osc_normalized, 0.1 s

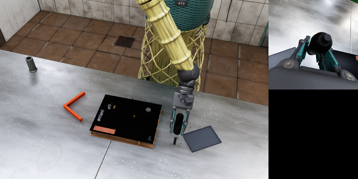R 794 15 899, 64 -9 -76, -15 -99 -2, 29. Base. Camera 1410 -82 1762, -68 -9 -73, -13 99 0

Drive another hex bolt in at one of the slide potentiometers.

[0.000, -0.002, -0.001, 0.003, 0.001, -0.014, 1.00, 0.000, 0.000, 0.000]
